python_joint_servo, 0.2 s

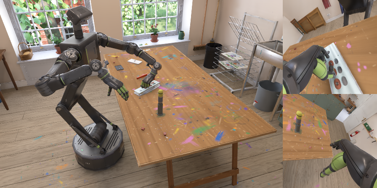R joints 52 82 -37 118 -107 75 -146, 444 -377 321, 0 0 -100, 100 0 0, 96, tips 15 -12 123, 21 106 124, 4 106 125, -13 107 122, -28 104 102. L joints 67 28 -92 49 121 -84 -108, 468 192 39, -13 2 -99, 54 84 -6, 17, tips 17 -24 106, 17 -69 108, 6 -44 74, -10 -40 66, -21 -39 59. Torso joints 457. Base. Camera 853 -1303 980, -23 81 -55, 97 25 -3
right.servo_j([0.913, 1.438, -0.643, 2.062, -1.869, 1.308, -2.550])
right.gripper.move(0.096)
right.move_thumb(0.015, -0.012, 0.123)
right.move_index(0.021, 0.106, 0.124)
right.move_middle(0.004, 0.106, 0.125)
right.move_ring(-0.013, 0.107, 0.122)
right.move_little(-0.028, 0.104, 0.102)
left.servo_j([1.168, 0.497, -1.602, 0.856, 2.110, -1.471, -1.884])
left.gripper.move(0.017)
left.move_thumb(0.017, -0.024, 0.106)
left.move_index(0.017, -0.069, 0.108)
left.move_middle(0.006, -0.044, 0.074)
left.move_ring(-0.010, -0.040, 0.066)
left.move_little(-0.021, -0.039, 0.059)
torso.move(0.457)
base.move(0.000, 0.000, 0.000)

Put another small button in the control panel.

left.servo_j([1.171, 0.498, -1.600, 0.857, 2.110, -1.474, -1.882])
left.gripper.move(0.018)
base.move(0.000, 0.000, -0.001)
